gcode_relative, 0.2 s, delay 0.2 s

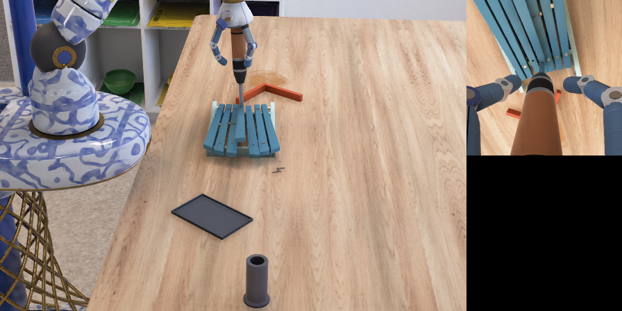R 398 373 169, 7 -6 -100, -69 71 -9, 55, tips 0 -39 147, 29 17 146, -27 20 146. Base. Camera 531 -1468 903, -7 87 -48, 100 8 0

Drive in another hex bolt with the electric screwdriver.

G91 G1 X0.0 Y0.0 Z0.0 A0.0 B0.0 C0.0 S59.5
